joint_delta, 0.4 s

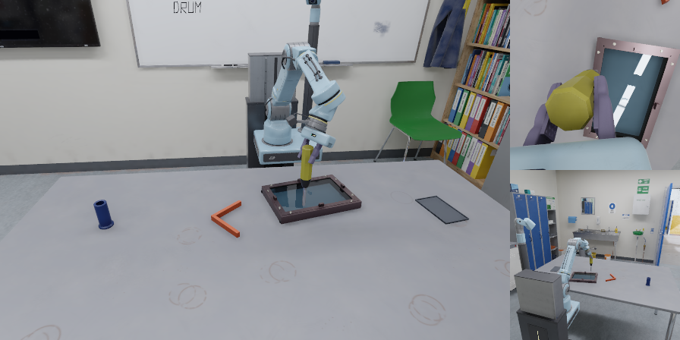R joints -1 39 4 71 -52 71 -123, 709 -43 995, 25 -41 -88, -86 -51 0, 34. Torso joints 431. Base. Camera 1552 -289 1414, -87 10 -48, 11 99 0

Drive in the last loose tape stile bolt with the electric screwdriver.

R518515485472502516502490
